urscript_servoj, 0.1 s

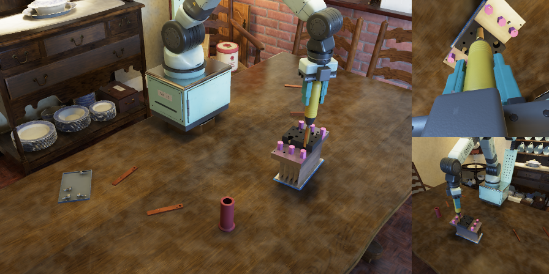R joints -3 32 -2 90 1 58 34, 522 -16 304, 0 0 -100, -55 -84 0, 36. Camera 1024 -1010 877, -57 61 -55, 73 68 0
servoj([-0.0531, 0.5670, -0.0378, 1.5672, 0.0221, 1.0052, 0.5913])
rq_move(158)

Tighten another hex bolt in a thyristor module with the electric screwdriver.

servoj([-0.0488, 0.5724, -0.0356, 1.5682, 0.0268, 1.0011, 0.5860])
rq_move(255)
